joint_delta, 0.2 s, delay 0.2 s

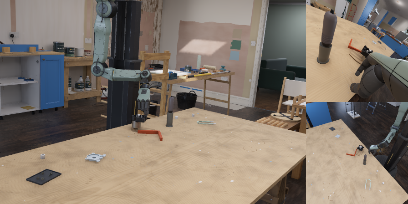R joints -114 -11 104 -37 -86 86, 43 375 60, -4 8 -100, 87 50 1, 15, tips 20 33 148, 20 81 150, 8 52 88, -13 48 79. Torso joints 755. Base. Camera 1678 1704 615, -77 -60 -22, -63 78 7

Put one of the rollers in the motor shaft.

R495502499499496503505t500496501i499503500m500500502r500500501 B484500500
